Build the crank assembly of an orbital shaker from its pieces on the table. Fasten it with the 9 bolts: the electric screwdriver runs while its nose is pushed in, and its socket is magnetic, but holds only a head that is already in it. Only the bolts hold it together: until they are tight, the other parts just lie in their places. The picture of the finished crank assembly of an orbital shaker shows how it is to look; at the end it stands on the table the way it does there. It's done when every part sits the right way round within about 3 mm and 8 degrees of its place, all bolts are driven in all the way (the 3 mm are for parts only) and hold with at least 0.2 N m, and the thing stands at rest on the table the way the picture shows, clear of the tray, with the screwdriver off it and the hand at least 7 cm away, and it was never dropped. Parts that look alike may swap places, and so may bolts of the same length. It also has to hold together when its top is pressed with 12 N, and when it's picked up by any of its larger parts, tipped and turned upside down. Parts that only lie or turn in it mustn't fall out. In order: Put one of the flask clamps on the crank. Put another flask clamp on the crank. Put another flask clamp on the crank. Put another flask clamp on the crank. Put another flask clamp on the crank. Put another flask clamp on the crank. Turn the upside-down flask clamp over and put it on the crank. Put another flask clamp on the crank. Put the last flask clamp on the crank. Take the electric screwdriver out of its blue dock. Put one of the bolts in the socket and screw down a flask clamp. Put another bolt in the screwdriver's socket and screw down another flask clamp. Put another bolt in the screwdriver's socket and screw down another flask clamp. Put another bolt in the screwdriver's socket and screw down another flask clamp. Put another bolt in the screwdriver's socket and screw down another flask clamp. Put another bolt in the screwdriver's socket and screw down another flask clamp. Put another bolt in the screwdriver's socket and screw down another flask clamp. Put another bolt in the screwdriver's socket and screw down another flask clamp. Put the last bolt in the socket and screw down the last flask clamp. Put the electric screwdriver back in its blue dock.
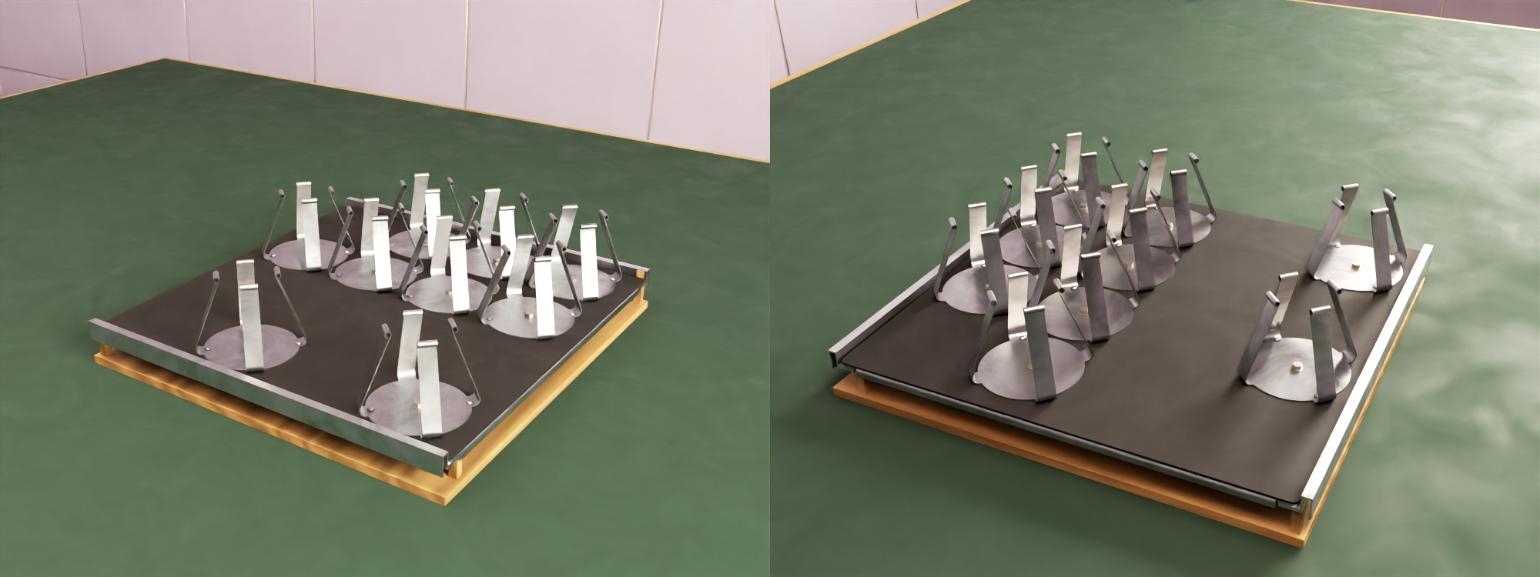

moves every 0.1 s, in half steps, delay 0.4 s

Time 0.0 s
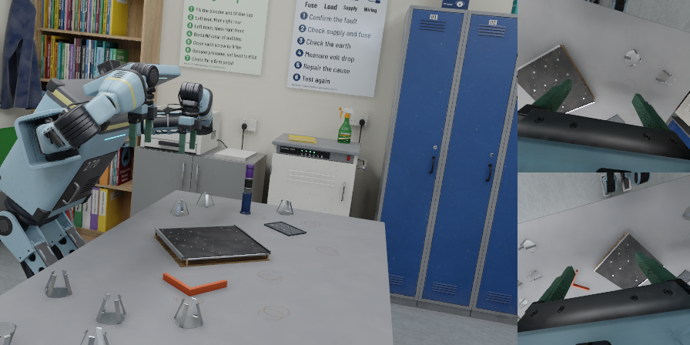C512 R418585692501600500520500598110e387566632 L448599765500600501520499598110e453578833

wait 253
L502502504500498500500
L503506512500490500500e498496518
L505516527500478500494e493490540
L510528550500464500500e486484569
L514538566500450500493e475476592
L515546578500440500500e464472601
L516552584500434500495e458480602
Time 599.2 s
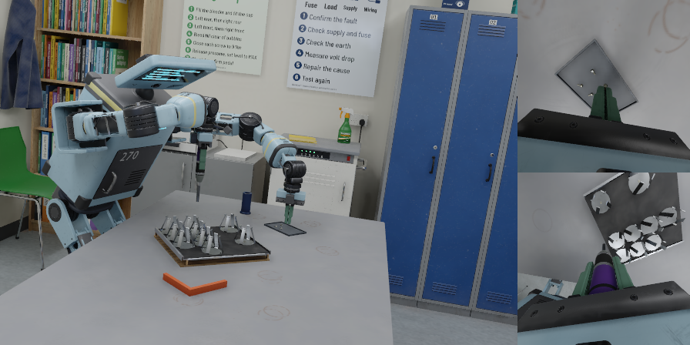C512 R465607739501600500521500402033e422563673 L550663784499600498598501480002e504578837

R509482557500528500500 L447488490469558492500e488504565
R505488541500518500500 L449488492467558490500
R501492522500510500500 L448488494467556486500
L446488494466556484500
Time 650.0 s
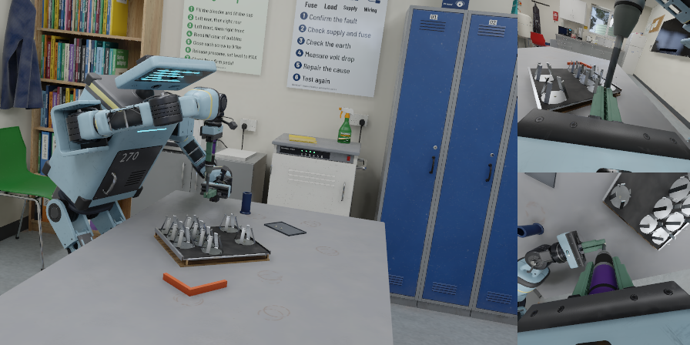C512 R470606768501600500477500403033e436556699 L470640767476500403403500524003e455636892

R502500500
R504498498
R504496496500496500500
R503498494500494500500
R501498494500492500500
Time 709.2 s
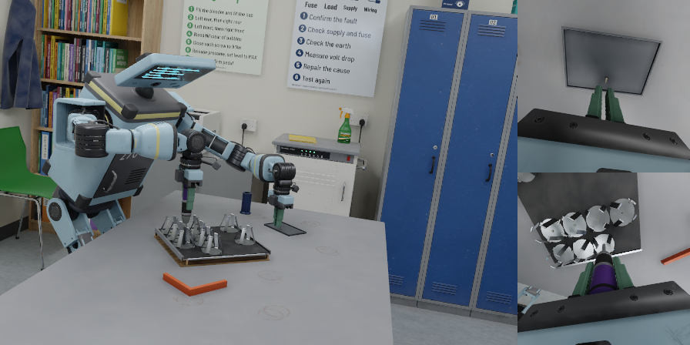C512 R461631686501600500544500410033e392578650 L540665777499600500556501417008e497613839

L506500503500570500500
L507500505500570500500
R498508502 L507498505500570500500
L506498503500570500505
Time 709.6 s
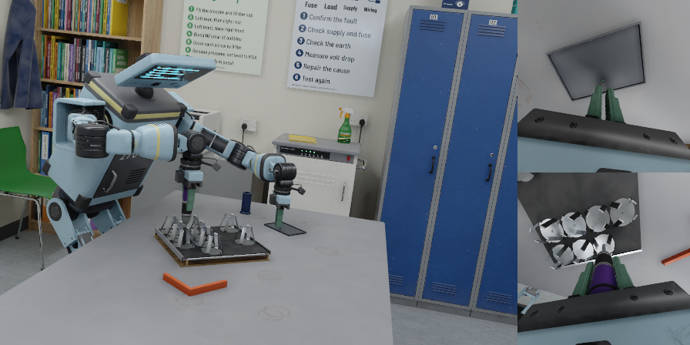C512 R461632686500600500544500410033e392578650 L541666778499600500518501402008e497611840

L506500503500572500500
R498508502 L508500503500572500500
R496510500 L508500503500570500497
L508500503500570500500
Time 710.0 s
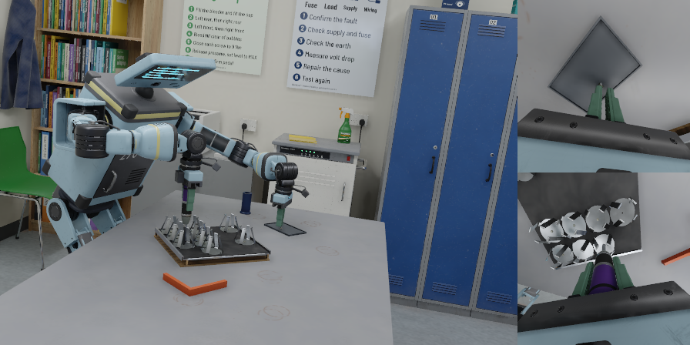C512 R461632686501600499544499410033e392578650 L543665778499600501460500408008e498609840

R498510498 L506500503500570500500
L506502503500570500500
L506500503500570500500
L506500503500570500500
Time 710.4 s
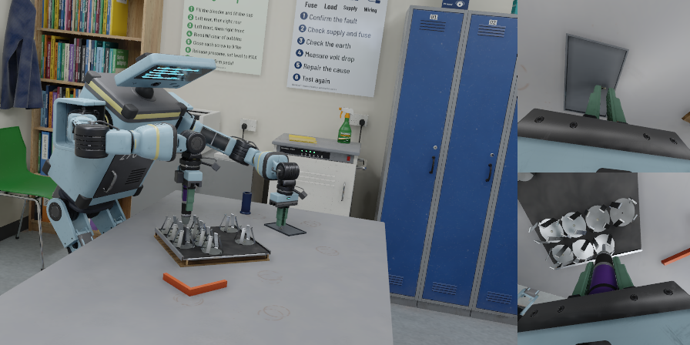C512 R460632686501600499544499410033e392578650 L544665779499600501419500441010e499607840

R498510498 L504500504500570500505
L504500504500572500500
R500510498 L505500505500572500500
R500510498 L508500503500570500500
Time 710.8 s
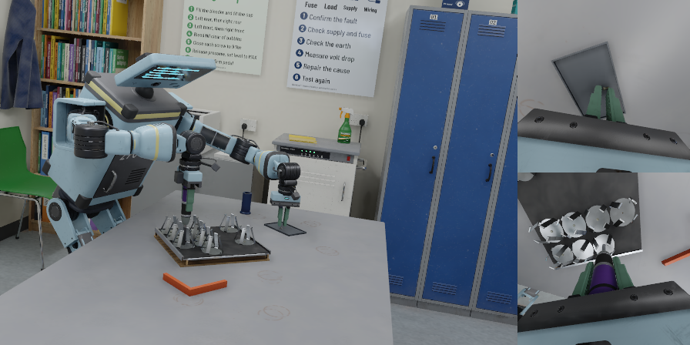C512 R460632686501600500544499410033e392578650 L545665780499600501400500490010e499605841

L506500503500570500500
R500508500 L504500502500562500500
L502500502500546500503
R500510500 L502498502500530500500
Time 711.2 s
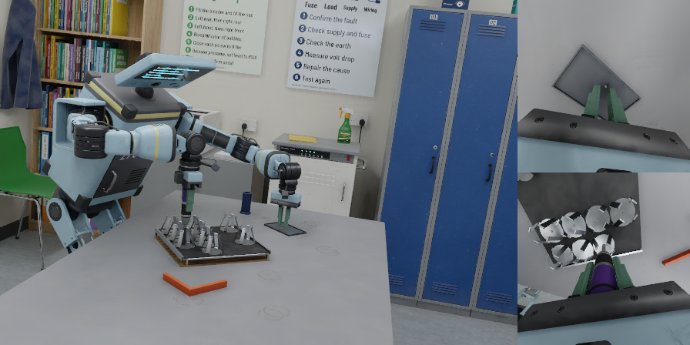C512 R460632686501600500544500410033e392579650 L546665781500600501409499542015e500604841

R500510498 L502500500500514500495
L502500500
R500508500
hold
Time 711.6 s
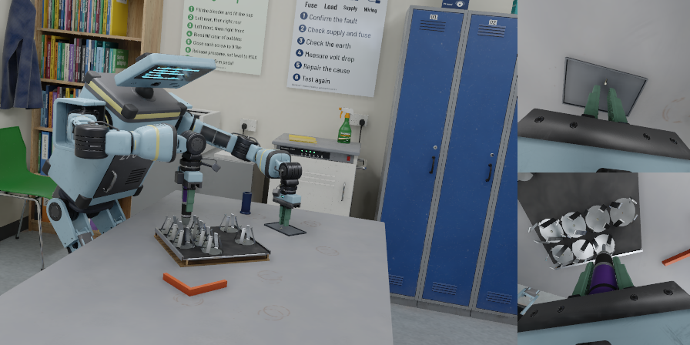C512 R460632686501600500544500410033e392579650 L547665782500600501436499577018e500603842

R500510502
hold
R498510502
hold
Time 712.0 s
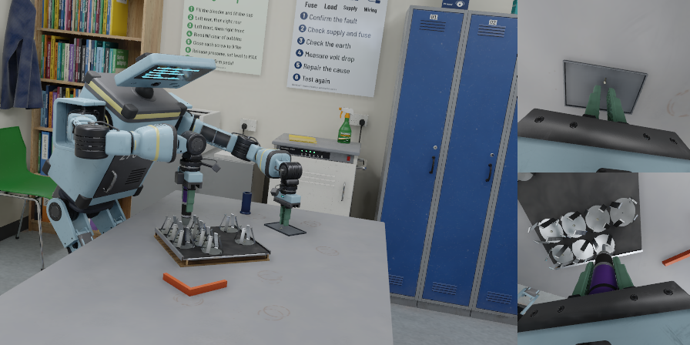C512 R461633686501600500544500410033e392579650 L547665782500600500441500581013e500603842

R498510500
hold
hold
hold
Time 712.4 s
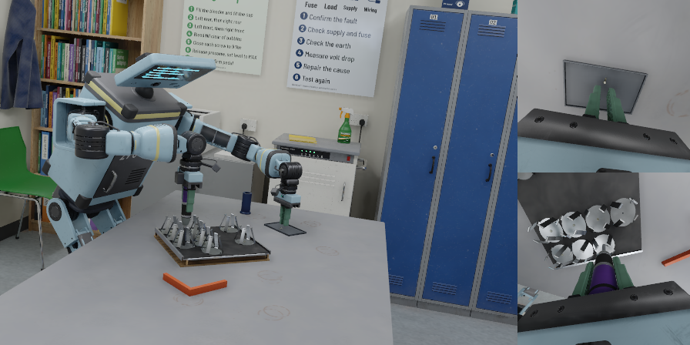C512 R460633686501600500545499411033e392579650 L547665782500600500441500581013e500603842

hold
hold
hold
hold
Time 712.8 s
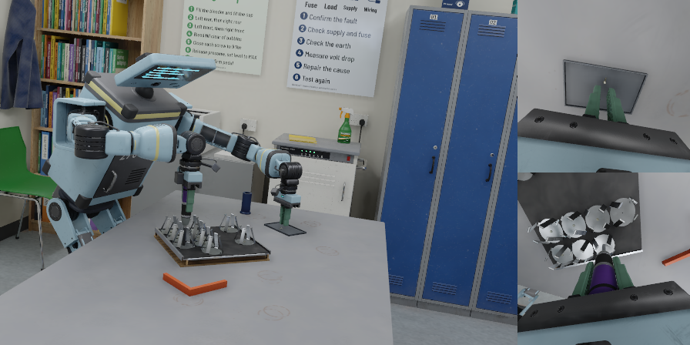C512 R460633686501600500544499410033e392579650 L547665782500600500441500581013e500603842

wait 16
R498506500 L500502498500492502500
R498500500 L498502498500478502500
R498490502 L496502496500460500500
R498480502 L496500496500444500503
R498466500 L495500495500434500500
R498448500 L494500497500430500496
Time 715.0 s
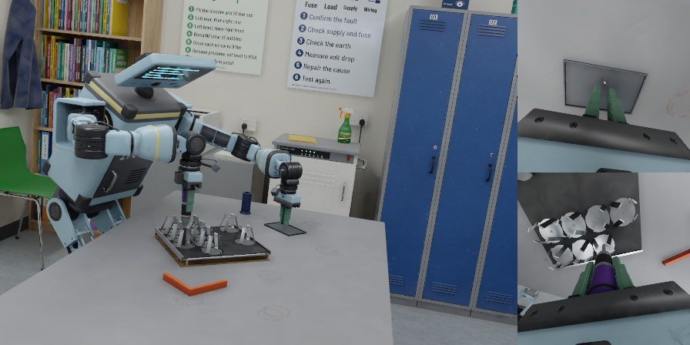C512 R460633686501600500544499410033e392579650 L547665782499600500439499579013e500603842

R500436500e500468502 L494500497500428500500
R502428498 L496500496500428500500
R502434498 L495500495500430500500
R500452500 L494502497500430500500
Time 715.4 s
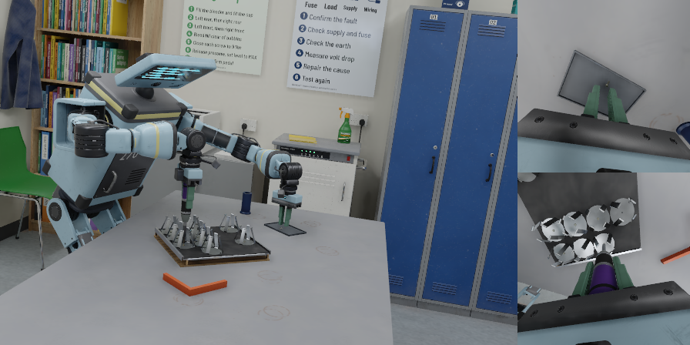C512 R460629686501600500544500410033e392577650 L547665781499600500414499551016e500604841

R502470500 L495500495500428500500
R502486500 L495502495500428500500e496516498
L495502495500430500503
L495500495500428500500
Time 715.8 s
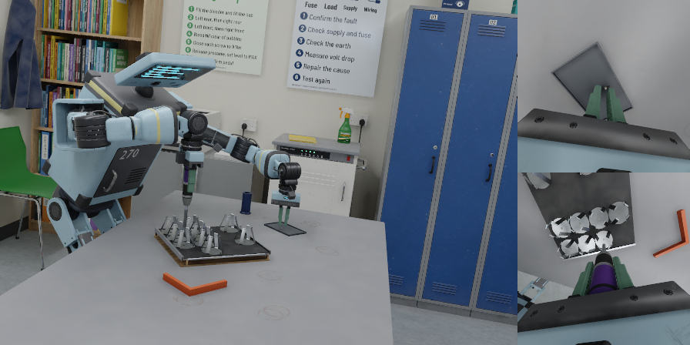C512 R460615685501600500544500410033e392571651 L546665780499600500400499500012e499605841

L495498495500428500496
L492502497500430500495
L494500497500430500500
L494500497500430500500
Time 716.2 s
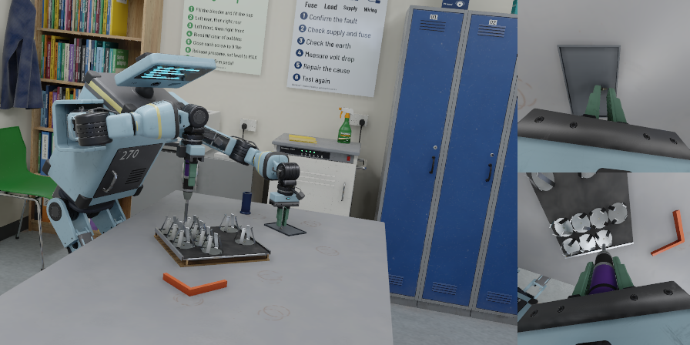C512 R460611685500600500544500410033e393570651 L544665779499600500414500449015e499607841

L494500497500428500500
L496500498500428500500
L496500498500430500500
L495502495500430500500
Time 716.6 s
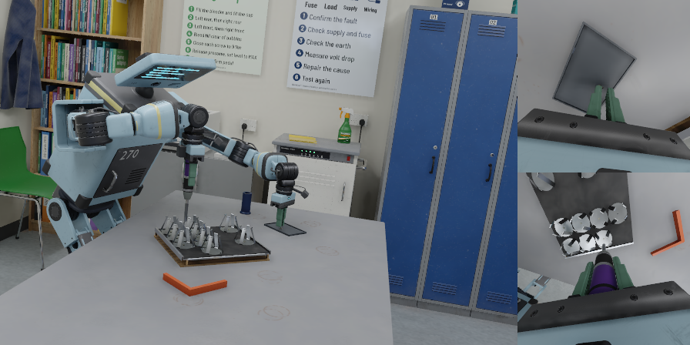C512 R460611685501600500544500410033e393569651 L543665778500600500452500412009e498609840

L495502495500430500500
L495502495500430500500
L494500497500440500500
L494500497500456502500
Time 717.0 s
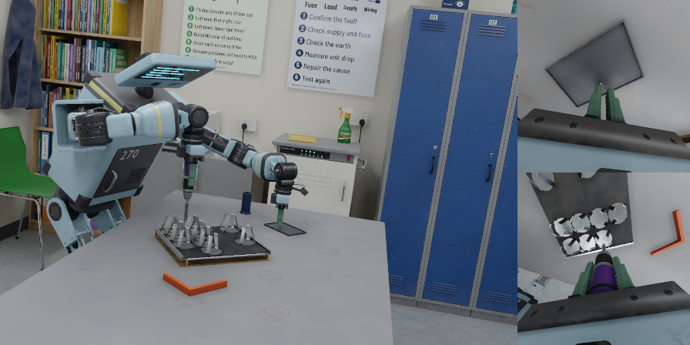C512 R460611685501600500544500410033e393569651 L542665778500600500503500400009e497611840

L498500498500472500500
L500500500
hold
hold
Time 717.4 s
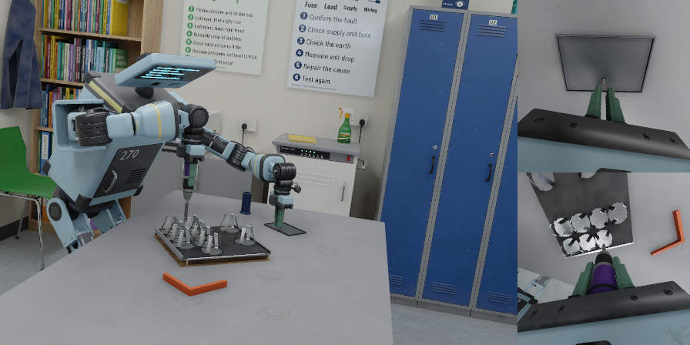C512 R460611685500600500544500410033e393569651 L541665777500600500550500414009e496613839

hold
hold
hold
hold
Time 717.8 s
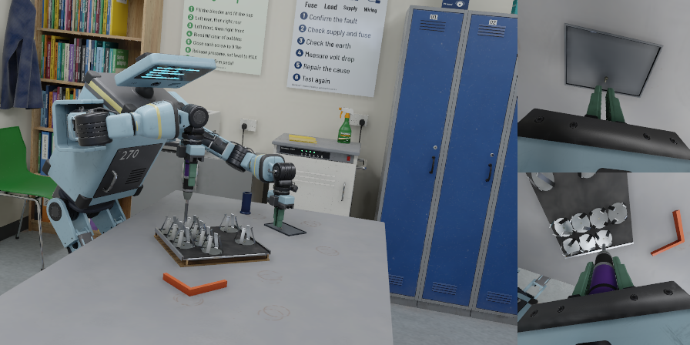C512 R460611685500600500544500410033e393569651 L541665776500600500561500421009e496613839

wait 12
L500500500500508500500
L502500500500522500500
L504500502500540500500
L506500503500558500500
L505498505500568500500
L505498505500570500500
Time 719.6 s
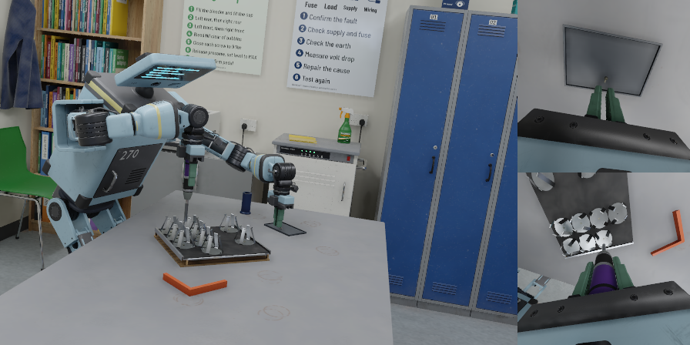C512 R460611685500600500544500410033e393569651 L541665776500600500557500418009e496613839

L505498505500570500500
L504500502500570500500
L504500504500570500500
L504500504500568500500
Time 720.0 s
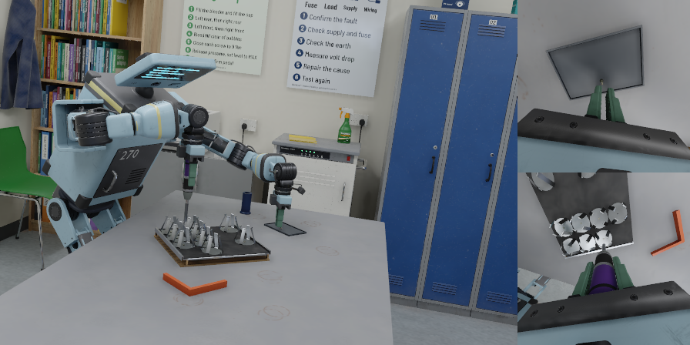C512 R460611685500600500544500410033e393569651 L542665777500600500517500401009e497612839

L505500505500570500500
L505500505500570500500
L505498505500570500500
L505498505500570500505
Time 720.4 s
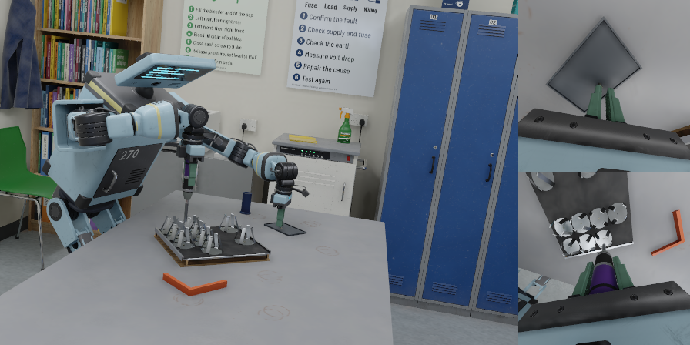C512 R460611685500600500544500410033e393569651 L543665778500600500465500406009e498609840

L505500505500570500500
L505500505500568500500
L505500505500568500497
L505498505500570500500
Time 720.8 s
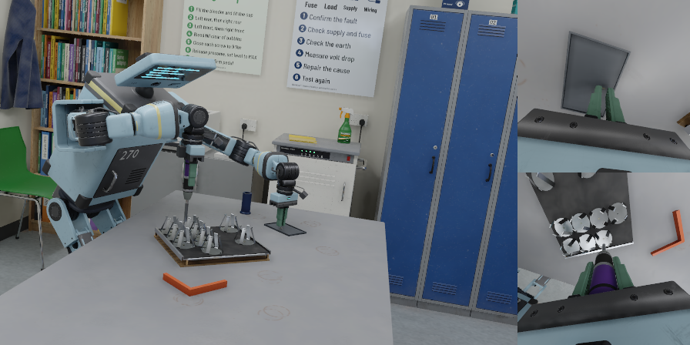C512 R460611685500600500544500410033e393569651 L544665779499600500423500436009e499607841

L505498505500570500500
L505500505500570500500
L504500504500570500500
L503500506500570500500
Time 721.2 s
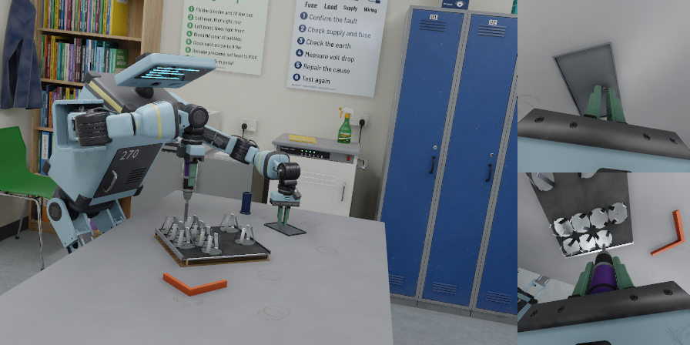C512 R460611685500600500544500410033e393569651 L545665780499600501401499483011e499606841

L505498505500570500504
L507498505500568500500
L506500503500558500500
L504502502500542500497
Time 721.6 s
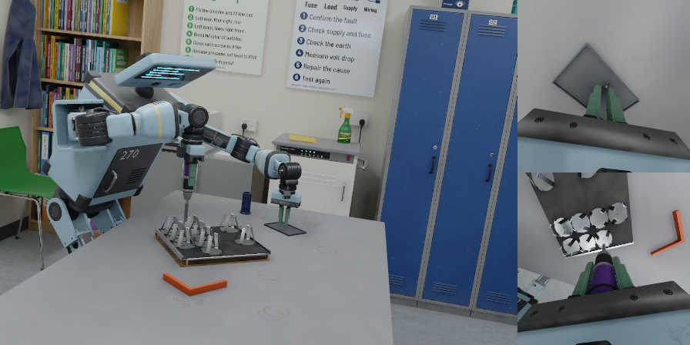C512 R460611685500600500544500410033e393569651 L546665781499600501406499535011e500604841

L502500500500524500500
hold
hold
hold
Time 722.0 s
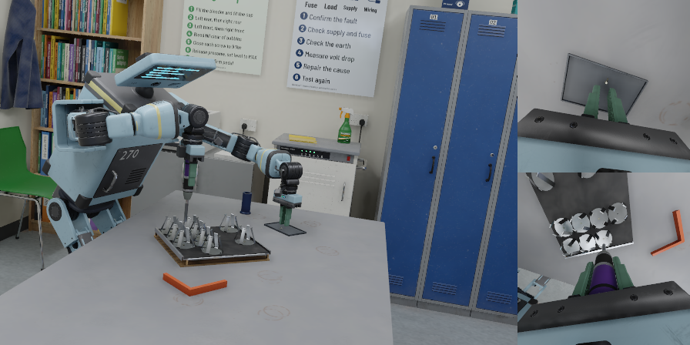C512 R460611685500600500544500410033e393569651 L547665782499600501431499573015e500603841

hold
hold
hold
hold
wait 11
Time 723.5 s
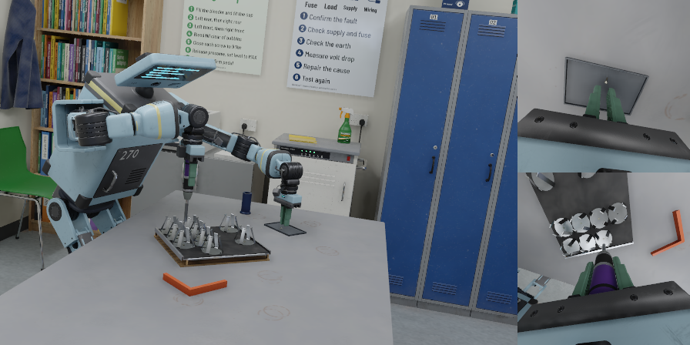C512 R460611685500600500544500410033e393569651 L548665782499600501436499577012e500603841

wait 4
L498500502500494500500
L498500500500480500500
L496500500500462500500
L494502497500442500500
L495502495500430500500
L495500493500426500500
L495498493500426500500
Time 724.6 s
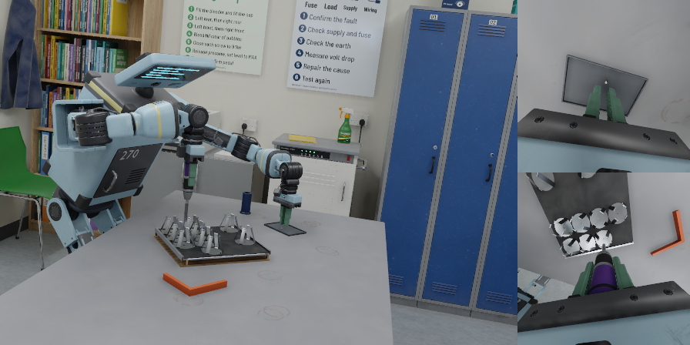C512 R460611685500600500544500410033e393569651 L547665782499600501429499570012e500603841

L495498495500426500500
L495500495500424500503
L492500497500424500500
L492500497500426500497
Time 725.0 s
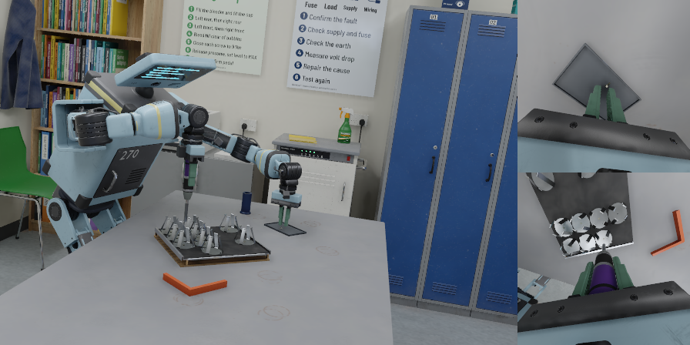C512 R460611685500600500544500410033e393569651 L546665781499600501403499526012e500604841

L494502497500426500500
L495500495500426500500
L493500495500424500500
L493500495500426500500
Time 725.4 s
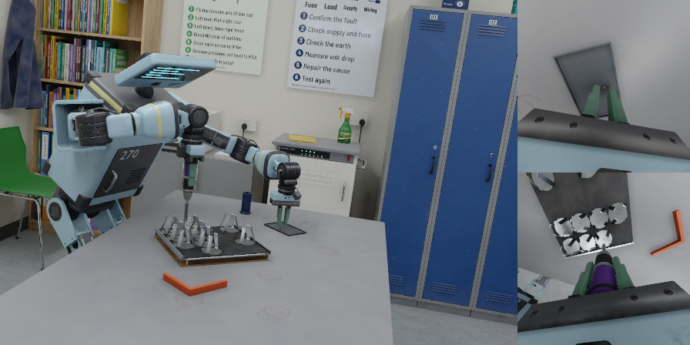C512 R460611685500600500544500410033e393569651 L545665780499600501405499470015e499605841

L495500495500426500500
L495500495500424500500
L492500497500424500500
L492500497500424500503
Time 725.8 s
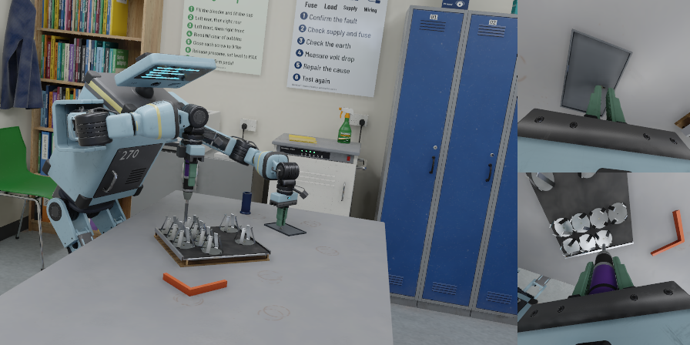C512 R460611685500600500544500410033e393569651 L544665779499600501435500424010e499607841

L494500497500426500500
L495500495500426500496
L495500495502424500500e493518493
Re498494500 L494502497500432500500
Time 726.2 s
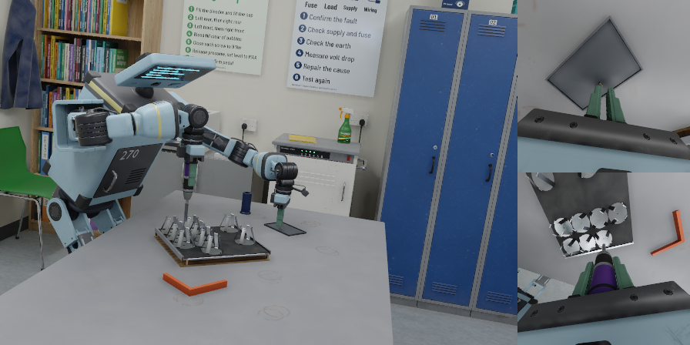C512 R460611685500600500544500410033e393569651 L542665778499600500485500401012e498609841

L494502497500450500500
L498498498500468500500
hold
L500500500500496500500
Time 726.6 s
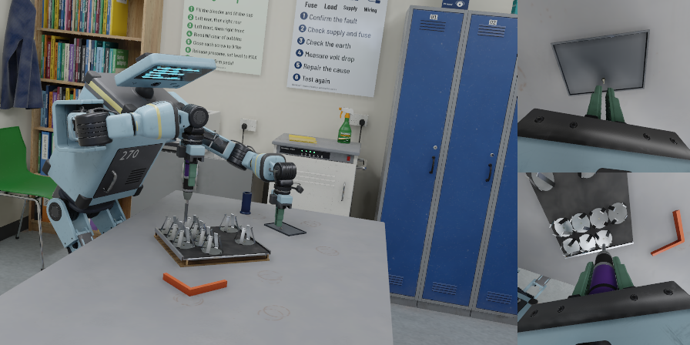C512 R460611685500600500544500410033e393570651 L541665777499600501540501408009e497612840

hold
hold
hold
hold
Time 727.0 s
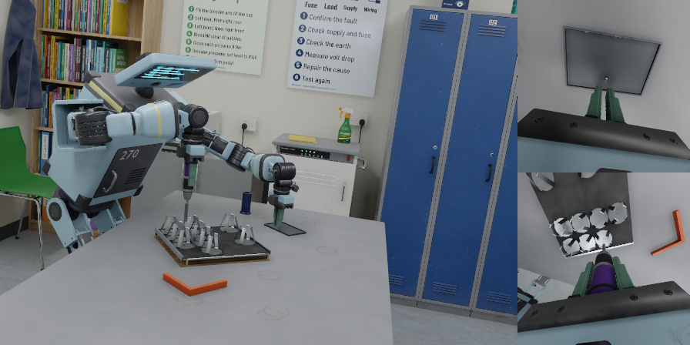C512 R460611685500600500544500410033e392569651 L541665777499600500557501418009e496613839

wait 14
L500500500500502500500
L502500500500512500500
L502498500500526500500
L504498502500546500500
L505500505500562500500
L505500507500568500500
L505500505500568500500
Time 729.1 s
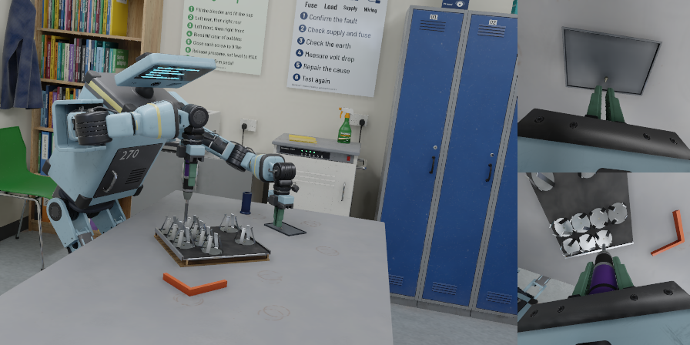C512 R460611685500600500544500410033e392569651 L541665777499600500554501416009e496613839

L505500505500570500500
L504500504500570500500
L505498505500570500500
L506498503500570500500
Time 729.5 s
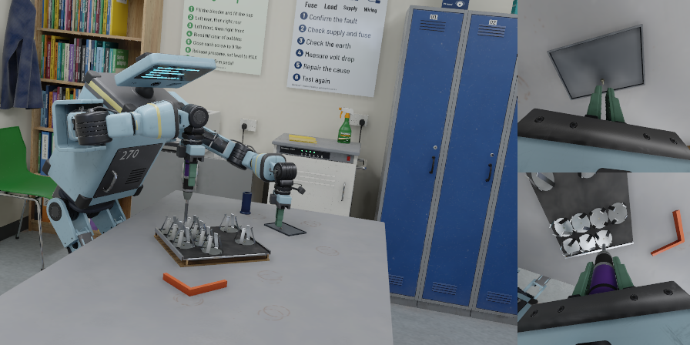C512 R460611685500600500544500410033e392569651 L542665778499600501516501401009e497611840

L505500505500570500500
L505502505500570500500
L505500505498570500500
L505498505498570500505
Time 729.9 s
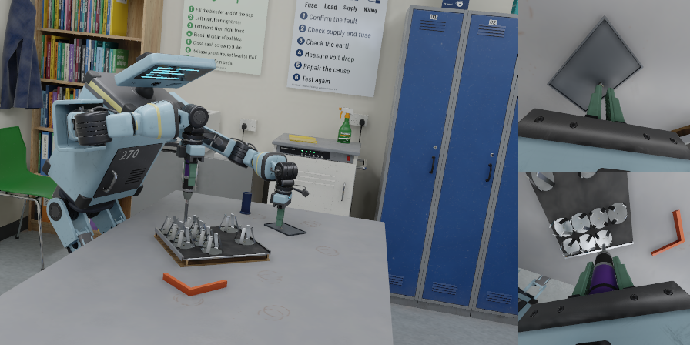C512 R460611685500600500544500410033e392569651 L543665778499600501464501407009e498609840

L505498505500570500500
L506500503500570500500
L506502503500570500497
L505500505500570500500
